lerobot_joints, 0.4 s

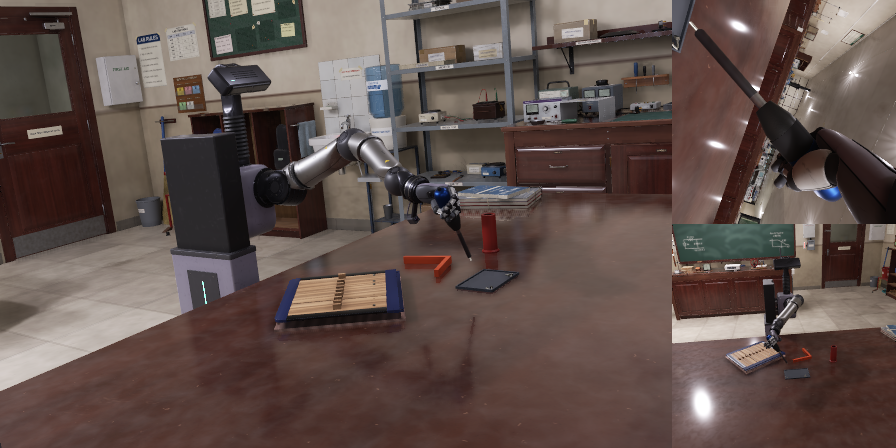R joints -14 120 58 65 -28 18 6, -154 -825 195, -74 -50 -45, 43 -87 25, 0, tips 12 50 97, 18 40 99, 4 30 99, -9 38 95. Torso joints 603. Base. Camera -1496 -1586 526, 76 61 -20, 60 -79 -11
{"j1.pos": -14.4, "j2.pos": 120.3, "j3.pos": 57.8, "j4.pos": 64.9, "j5.pos": -28.3, "j6.pos": 17.8, "j7.pos": 6.4, "grip.pos": 0, "thumb_x.pos": 12.1, "thumb_y.pos": 49.6, "thumb_z.pos": 96.9, "index_x.pos": 17.5, "index_y.pos": 39.8, "index_z.pos": 98.9, "middle_x.pos": 4.3, "middle_y.pos": 30.3, "middle_z.pos": 99.1, "ring_x.pos": -8.9, "ring_y.pos": 38.3, "ring_z.pos": 95.0, "t1.pos": 603.1, "forward.pos": 0.0, "left.pos": 0.0, "turn_left.pos": 0.0}

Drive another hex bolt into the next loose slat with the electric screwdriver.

{"j1.pos": -30.0, "j2.pos": 122.8, "j3.pos": 51.4, "j4.pos": 84.3, "j5.pos": -19.4, "j6.pos": 40.7, "j7.pos": -5.4, "grip.pos": 0, "thumb_x.pos": 21.4, "thumb_y.pos": 62.1, "thumb_z.pos": 90.4, "index_x.pos": 16.8, "index_y.pos": 37.8, "index_z.pos": 99.1, "middle_x.pos": 4.3, "middle_y.pos": 28.0, "middle_z.pos": 98.1, "ring_x.pos": -8.9, "ring_y.pos": 38.0, "ring_z.pos": 94.9, "t1.pos": 602.9, "forward.pos": -0.1, "left.pos": 0.0, "turn_left.pos": 0.0}
